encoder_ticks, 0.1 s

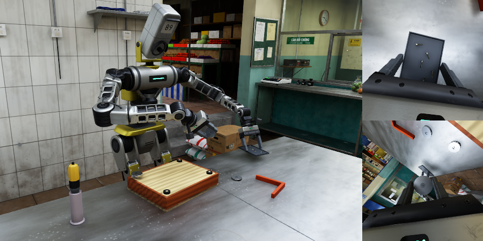R joints 63 41 -71 100 -82 44 92, 483 -9 220, 17 81 -56, -68 -31 -67, 47. L joints 12 64 -29 95 -116 49 0, 470 393 50, 48 -15 -87, -29 -96 0, 96. Torso joints 435. Base. Camera 1261 -963 587, -69 68 -25, 70 71 2
2760,2512,1242,3182,1114,2543,3096,47,2189,2779,1721,3125,723,2601,2044,96,435,0,0,2048

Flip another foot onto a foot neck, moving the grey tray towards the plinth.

2759,2514,1242,3184,1115,2543,3095,37,2179,2765,1716,3087,726,2568,2016,86,435,0,0,2048
